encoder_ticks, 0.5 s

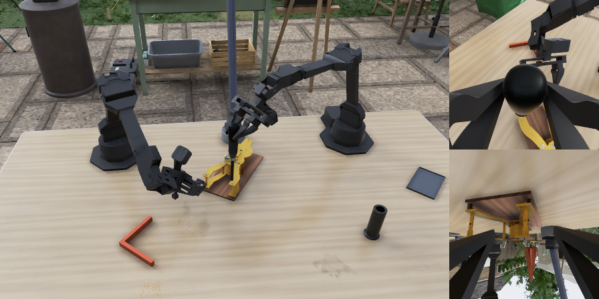R joints 24 28 99 53 84 46, 337 -167 76, -58 62 -54, -71 -71 -5, 65. L joints 60 18 70 0 42 1, 363 -54 276, 39 -67 -64, -86 -50 0, 34. Camera 1282 -183 918, -79 9 -60, 11 99 0
2323,2363,3177,2656,3004,2570,65,2732,2251,2846,2045,2522,2054,34

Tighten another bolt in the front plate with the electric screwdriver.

2323,2363,3177,2656,3004,2570,65,2781,2347,2640,2045,2641,2054,24
